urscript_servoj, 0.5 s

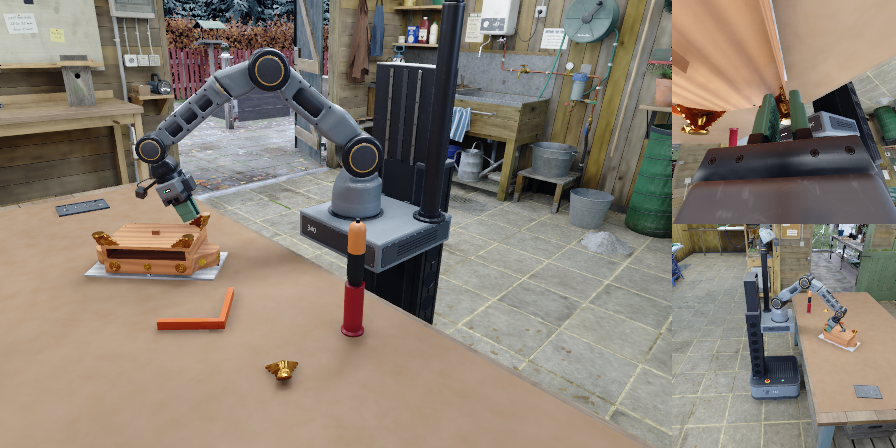R joints 31 42 88 4 73 10, 447 -222 115, -29 25 -92, -68 -73 2, 16. Torso joints 458. Base. Camera 922 816 549, -64 -66 -39, -73 69 3
servoj([0.5494, 0.7259, 1.5275, 0.0699, 1.2760, 0.1724])
rq_move(211)
set_torso([0.458])
set_base([0.000, 0.000, 0.0000])

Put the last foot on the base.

servoj([0.5541, 0.6965, 1.4387, 0.0665, 1.3932, 0.1760])
rq_move(216)
